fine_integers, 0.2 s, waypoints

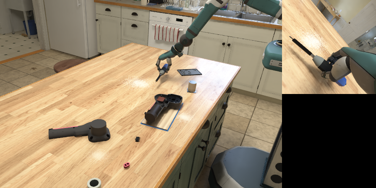R 686 126 63, 1 -2 -100, 98 21 1, 26, tips 16 26 124, 23 68 126, 6 67 125. Base. Camera 85 1429 653, 44 -76 -47, -85 -52 4
68556,12564,6289,19622,24213,-126,2603,1556,2641,12439,2298,6760,12567,560,6729,12548,0,0,0

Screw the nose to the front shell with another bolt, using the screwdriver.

70433,17609,11221,13849,25577,-1628,1179,1834,5587,11344,2198,5083,12045,528,5194,11944,-8,0,10
